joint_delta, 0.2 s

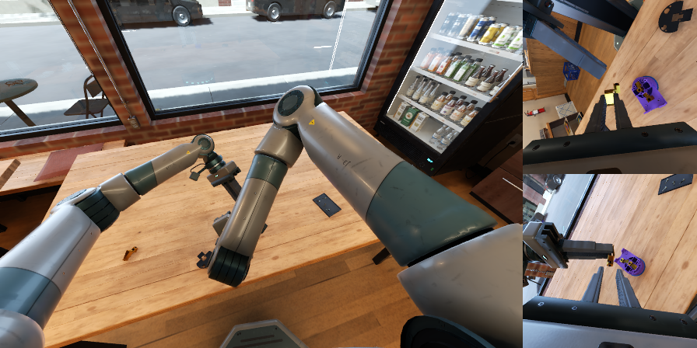R joints 92 -10 -130 129 39 -103 37, 478 28 202, 76 -4 -64, -60 -42 -68, 29. L joints 61 22 -70 79 -73 86 16, 539 -7 187, -50 -51 -71, 37 61 -70, 17. Torso joints 810. Base. Camera 136 -9 775, 68 -9 -73, -13 -99 0

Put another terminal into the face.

R494502486472487520485500 L500500500500500500500483 B500500500
